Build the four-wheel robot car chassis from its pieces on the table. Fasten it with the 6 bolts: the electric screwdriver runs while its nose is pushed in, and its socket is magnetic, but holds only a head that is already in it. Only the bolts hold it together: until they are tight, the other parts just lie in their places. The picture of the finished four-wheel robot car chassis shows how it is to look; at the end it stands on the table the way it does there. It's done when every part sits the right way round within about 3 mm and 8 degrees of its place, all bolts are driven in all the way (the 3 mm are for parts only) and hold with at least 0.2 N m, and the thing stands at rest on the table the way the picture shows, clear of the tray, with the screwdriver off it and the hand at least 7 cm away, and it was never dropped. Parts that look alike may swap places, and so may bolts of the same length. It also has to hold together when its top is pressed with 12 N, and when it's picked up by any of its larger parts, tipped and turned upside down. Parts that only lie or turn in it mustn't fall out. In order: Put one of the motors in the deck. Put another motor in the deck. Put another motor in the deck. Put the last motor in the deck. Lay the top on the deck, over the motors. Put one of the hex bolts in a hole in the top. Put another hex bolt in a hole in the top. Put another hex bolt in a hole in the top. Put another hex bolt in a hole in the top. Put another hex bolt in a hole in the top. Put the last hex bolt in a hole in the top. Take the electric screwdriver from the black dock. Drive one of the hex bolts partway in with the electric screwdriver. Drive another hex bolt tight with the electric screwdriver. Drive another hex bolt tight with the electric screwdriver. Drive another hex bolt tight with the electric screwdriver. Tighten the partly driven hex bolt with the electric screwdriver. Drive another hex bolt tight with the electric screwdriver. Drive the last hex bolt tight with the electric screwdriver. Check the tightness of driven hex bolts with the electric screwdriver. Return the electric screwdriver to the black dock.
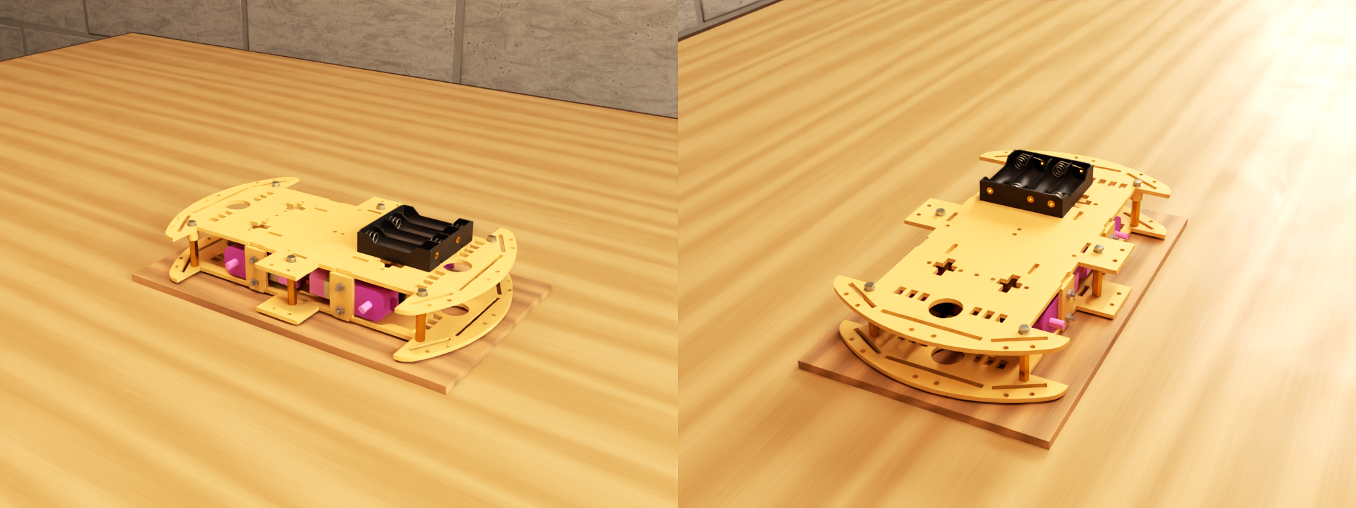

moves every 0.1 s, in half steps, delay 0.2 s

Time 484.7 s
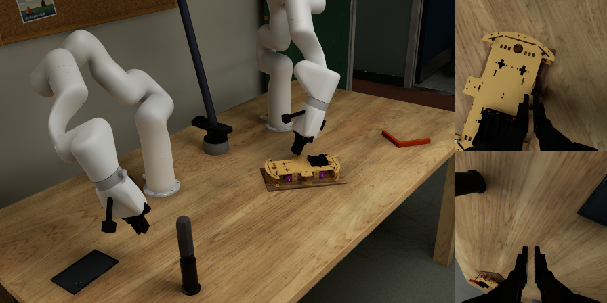C526 R431680511533594510411527536010e383582599 L549685627458589482461501592006e550564715

R458506475511536507500
R460504473509538508500
R457506473509538508500
R461506475511536507500
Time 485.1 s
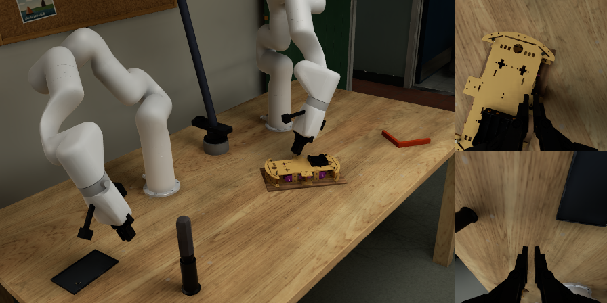C526 R423681506530595509421520558010e385580596 L549685627458589482461501592006e550564715

R460506473509538505500
R459504472508538506500
R457506473509536508500
R454504466509536508500
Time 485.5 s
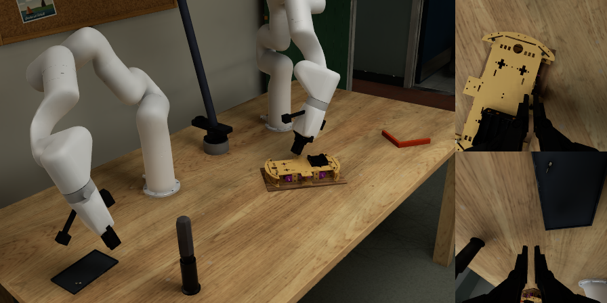C526 R413682500528596508442510580010e389579591 L549685627458589482461501592006e550564715

R448506462509538505500
R444512463507532505500
R445520465505522503500
R460526473503512503500
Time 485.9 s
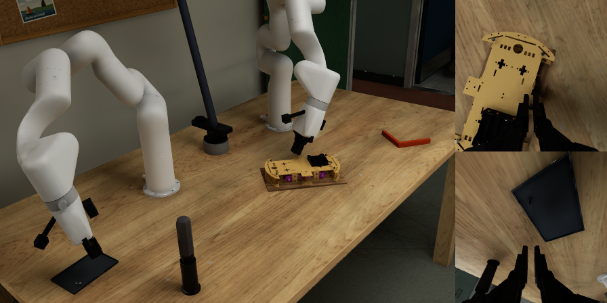C526 R404684493527596507462503593010e389580586 L549685627458589482461501592006e550564715

R473530483503508503500
R492528494
R497524497498500501500
R497520500
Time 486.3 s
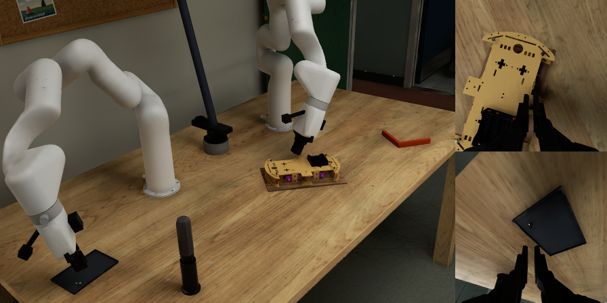C526 R397689488526596508470500596010e385585581 L549685627458589482461501592006e550564715

R503516500
R500508500
hold
hold
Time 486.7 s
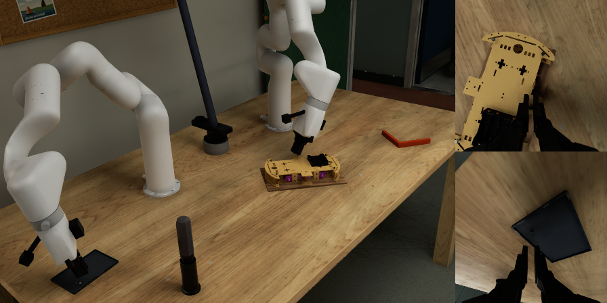C526 R397693488525597507470501595010e384587579 L549685627458589482461501592006e550564715

hold
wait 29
L500502500
L500504500
L501508502
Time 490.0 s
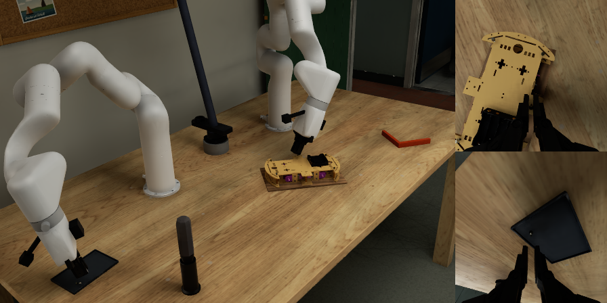C526 R396693488525597507470501595010e384587579 L549685627458589482461501592006e550564715

L501508502
L501508502
L500504500
L498502501
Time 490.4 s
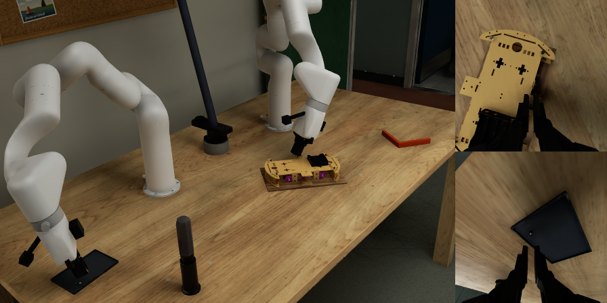C526 R396693488525597507470501595010e384587579 L550687628458589482461501592006e545565712

L500502500
hold
hold
L500500500
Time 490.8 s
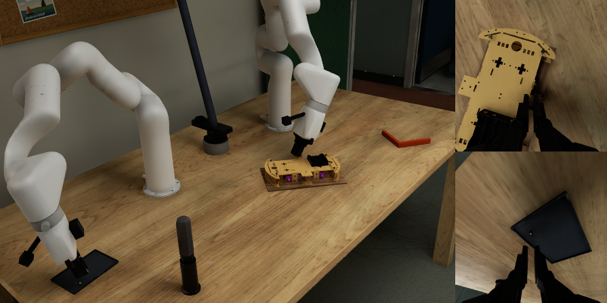C526 R396693488525597507470501595010e384587579 L549688628458589482461501592006e544565712

hold
L502500499
hold
L501500502
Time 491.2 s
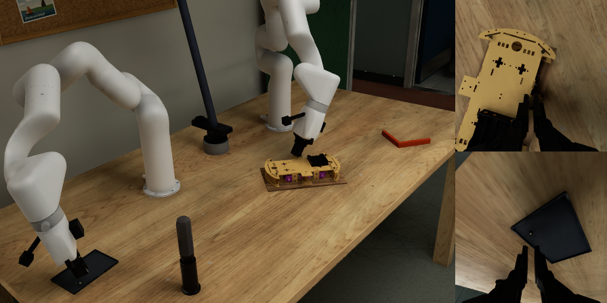C526 R396693488525597507470501595010e384587579 L550688628458589482461501592006e544565712

hold
L498502501
hold
hold
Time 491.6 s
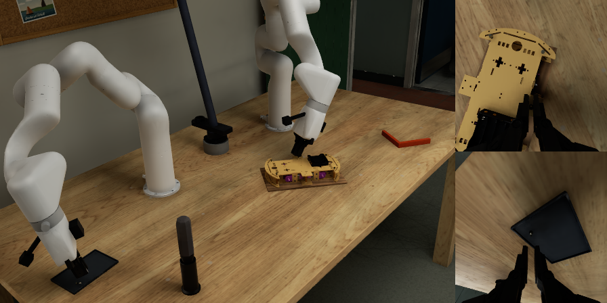C526 R396693488525597507470501595010e384587579 L550687628458589482461501592006e544565712

hold
L500502500
hold
L500502500
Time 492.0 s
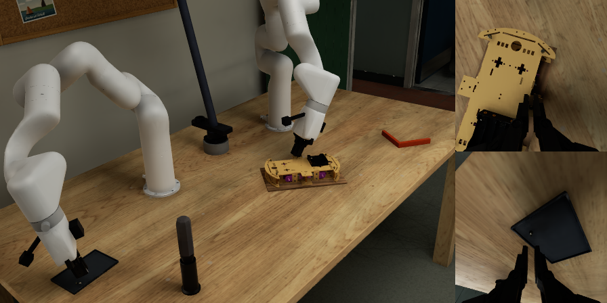C526 R396693488525597507470501595010e384587579 L549688628458589482461501592006e544565712

L500502500
hold
L499504498
hold
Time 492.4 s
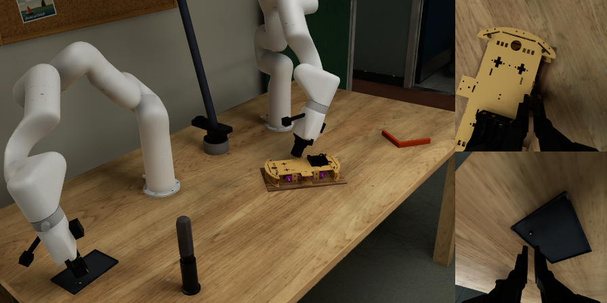C526 R396693488525597507470501595010e384587579 L549688628458589482461501592006e542565711

hold
hold
hold
hold
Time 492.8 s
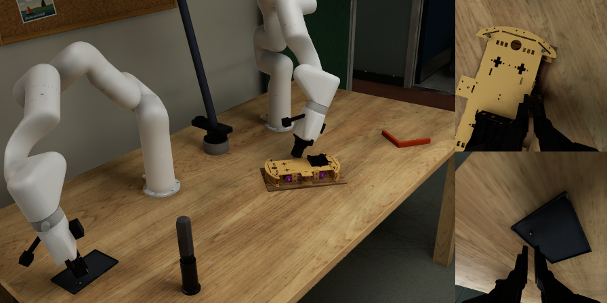C526 R396693488525597507470501595010e384587579 L549689628459589482461501592006e541565710

hold
hold
hold
hold
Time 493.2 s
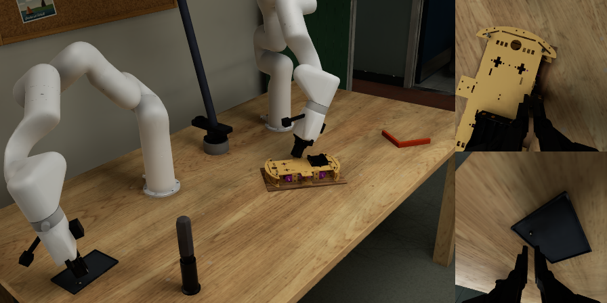C526 R396693488525597507470501595010e384587579 L549689628459589482461501592006e541565710

hold
hold
hold
hold
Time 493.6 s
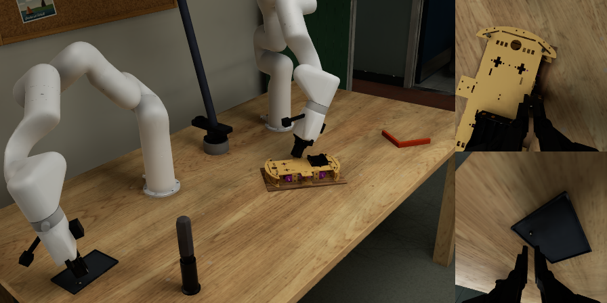C526 R396693488525597507470501595010e384587579 L549689628459589482461501592006e541565710

hold
hold
hold
hold
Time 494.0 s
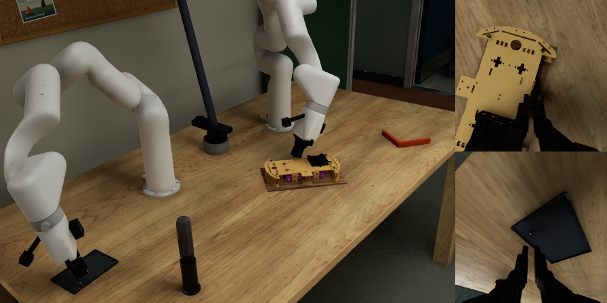C526 R396693488525597507470501595010e384587579 L549689628459589482461501592006e541565710

hold
hold
hold
hold
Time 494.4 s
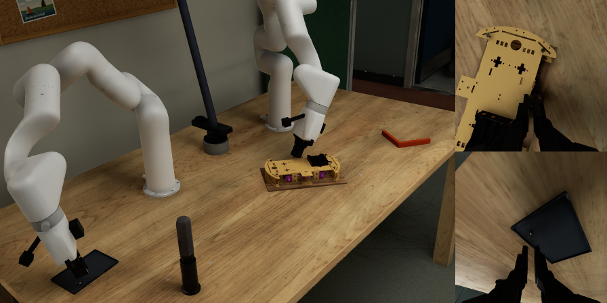C526 R396693488525597507470501595010e384587579 L549689628459589482461501592006e541565710

hold
hold
hold
hold
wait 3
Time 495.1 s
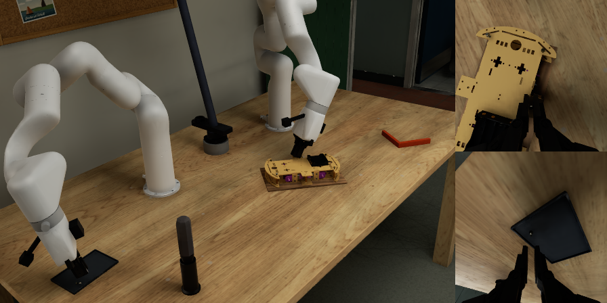C526 R396693488525597507470501595010e384587579 L549689628459589482461501592006e541565710

hold
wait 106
R500502500
R502512499
R502524499
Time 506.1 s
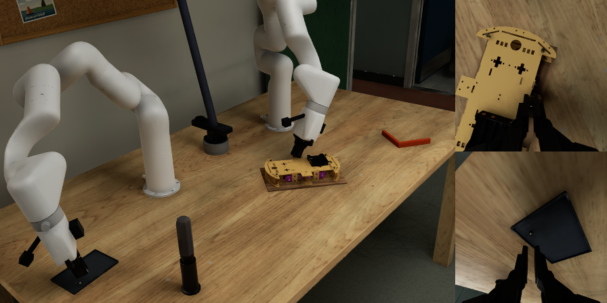C526 R396693488525597507470501595010e384587579 L549689628459589482461501592006e541565710

R502526499
R500520500
R500512500
R498512501
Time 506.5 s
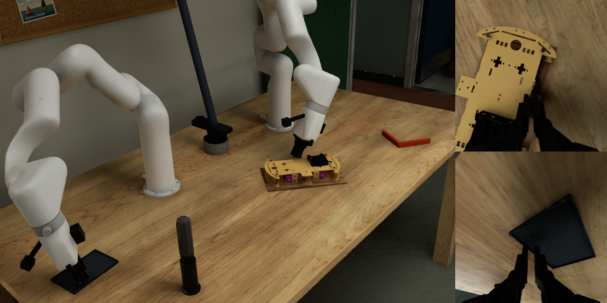C526 R397697488525596507470501595010e383589578 L549689628459589482461501592006e541565710

R500510500
R502506499
R500504500
R500506500500500500490
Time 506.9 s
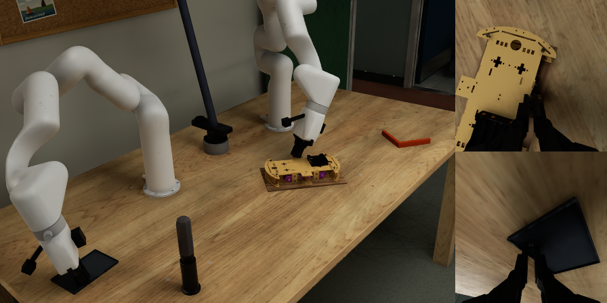C526 R397699488525597507470501595010e382590577 L549689628458589482461501592006e541565710

hold
hold
hold
hold
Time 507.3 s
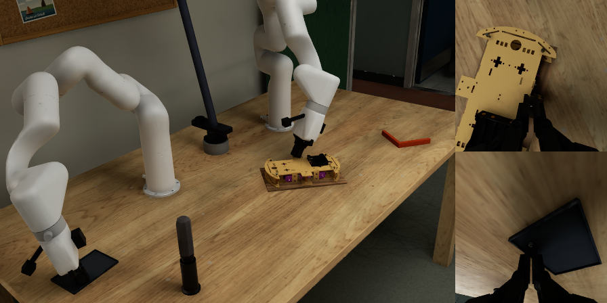C526 R396700488525597507470501595003e382590577 L549689628458589482461501592006e541565710

hold
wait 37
R500502503 L500500500500500500514
R500490503 L500500500500500500505
R500474503
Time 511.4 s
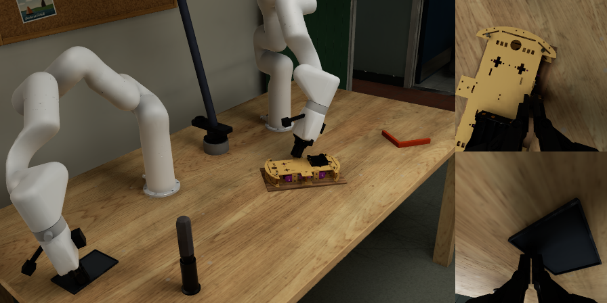C526 R396700488525597507470501595002e382590577 L549689628459589482461501592006e541565710

R503450500
R509438505500498500500
R531430519499494498500 L500496500
R554432534497486497500 L500492500
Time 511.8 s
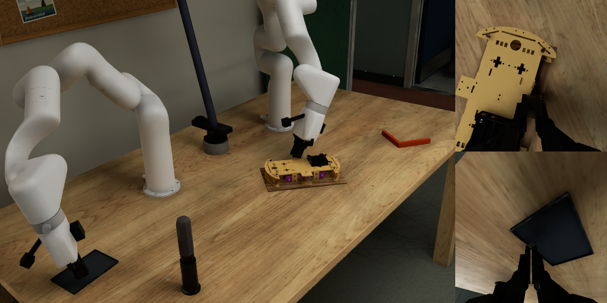C526 R397693488525597507470501595002e384587579 L549689628458589482461501592011e541565710

R571438543492476496500 L501488502
R576446546488470495500 L500484500
R576456546488466495500e524472558 L502480499
R569462539488464495500 L498478494500502500505
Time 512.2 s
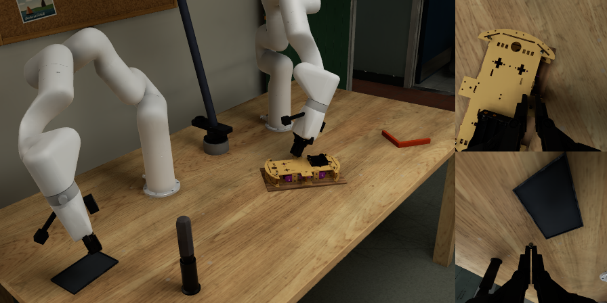C526 R408679495525597506459506591002e391578588 L549687628458589482461501592011e545565712

R562464537486462493500 L497476487500502503500
R560462536486462493500 L492476478500504503500
R562464537485462494500 L493480472499504506496
R562468537486464496500e471518547 L488482466496508508500e421504454
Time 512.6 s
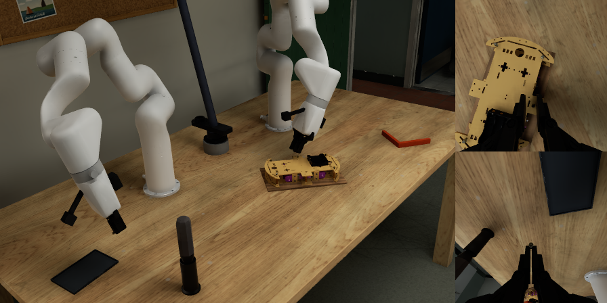C526 R422671504528596503437516576002e394574599 L549682626457589482462501592016e554564717

R559468537486464496500 L487482462495510509500
R559468537486464496500 L485486460495512512500
R558468536486464496500 L488486460495512512500
R560470536485464497500 L488486460493512514500
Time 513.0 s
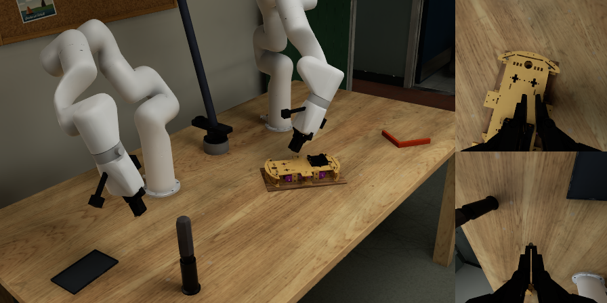C526 R437663512530595499419526552002e388578611 L546678618450585483469501595013e537566706

R560470536485464497500e471528521 L490486462493512514500
R563472539485464497500 L491486464494512515500
R564472538485464497500 L491484461493512514500
R564478538483464498500 L495486463493510514500
